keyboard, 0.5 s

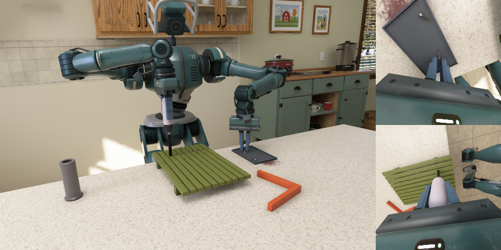R -76 160 766, 0 100 0, -38 0 93, 33. L 204 323 857, 0 100 0, -93 0 37, 10. Base. Camera 343, -1 25 97, 100 5 0

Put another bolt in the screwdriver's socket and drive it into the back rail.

R> x33 L> a12 r20 s31
